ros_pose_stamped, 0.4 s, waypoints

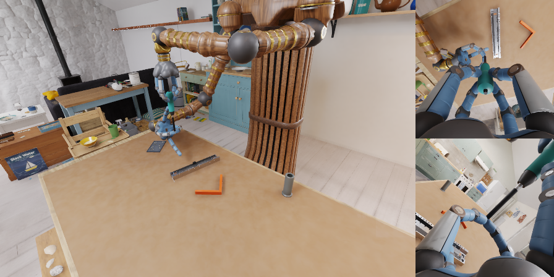R 608 -215 223, 9 98 18, 100 -9 1, 0, tips 0 -7 163, 140 0 162, 0 8 163, -140 0 162. L 603 -219 424, 2 0 -100, -42 91 -1, 29, tips 0 25 178, 23 0 178, -2 -24 178, -26 1 178. Base. Camera 1161 658 737, -59 -65 -49, -71 70 -7
right_pose: {position: {x: 0.6076, y: -0.2154, z: 0.2232}, orientation: {x: -0.471, y: -0.435, z: -0.569, w: 0.515}}
right_gripper: {position: 0.0000}
right_thumb: {thumb_x: 0.0000, thumb_y: -0.0070, thumb_z: 0.1627}
right_index: {index_x: 0.1399, index_y: -0.0001, index_z: 0.1621}
right_middle: {middle_x: -0.0002, middle_y: 0.0083, middle_z: 0.1627}
right_ring: {ring_x: -0.1399, ring_y: 0.0000, ring_z: 0.1620}
left_pose: {position: {x: 0.6027, y: -0.2187, z: 0.4245}, orientation: {x: -0.213, y: 0.977, z: -0.004, w: 0.011}}
left_gripper: {position: 0.0293}
left_thumb: {thumb_x: 0.0000, thumb_y: 0.0251, thumb_z: 0.1780}
left_index: {index_x: 0.0232, index_y: -0.0001, index_z: 0.1783}
left_middle: {middle_x: -0.0016, middle_y: -0.0238, middle_z: 0.1779}
left_ring: {ring_x: -0.0261, ring_y: 0.0008, ring_z: 0.1782}
base: {forward: 0.0000, left: 0.0000, turn_left: 0.000}

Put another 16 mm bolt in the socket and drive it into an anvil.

right_pose: {position: {x: 0.6071, y: -0.2162, z: 0.2160}, orientation: {x: -0.471, y: -0.435, z: -0.569, w: 0.515}}
right_thumb: {thumb_x: 0.0000, thumb_y: -0.0065, thumb_z: 0.1624}
right_index: {index_x: 0.1397, index_y: -0.0001, index_z: 0.1623}
right_middle: {middle_x: 0.0003, middle_y: 0.0069, middle_z: 0.1616}
left_pose: {position: {x: 0.6026, y: -0.2188, z: 0.4238}, orientation: {x: -0.213, y: 0.977, z: -0.003, w: 0.011}}
left_gripper: {position: 0.0141}
left_thumb: {thumb_x: -0.0040, thumb_y: -0.0071, thumb_z: 0.1565}
left_index: {index_x: -0.0108, index_y: 0.0027, index_z: 0.1562}
left_middle: {middle_x: -0.0006, middle_y: 0.0192, middle_z: 0.1459}
left_ring: {ring_x: 0.0169, ring_y: 0.0008, ring_z: 0.1472}
base: {forward: 0.0001, left: 0.0000, turn_left: 0.000}
